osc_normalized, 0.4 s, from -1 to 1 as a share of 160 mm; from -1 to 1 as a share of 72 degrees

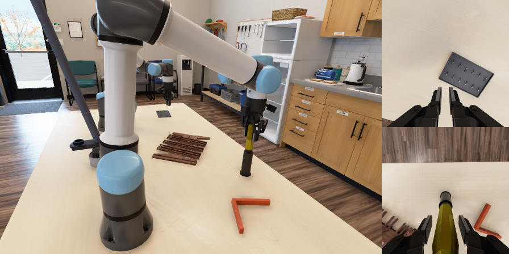R 566 -300 188, 0 0 -100, -1 -100 0, 50. L 470 520 110, 0 -1 -100, -34 94 -1, 14. Camera 39 -926 521, 36 85 -37, 92 -38 3

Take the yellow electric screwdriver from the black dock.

[0.000, 0.001, 0.000, 0.000, 0.000, 0.000, -0.17, 0.062, 0.376, 0.024, 0.001, 0.001, 0.107, 0.67]
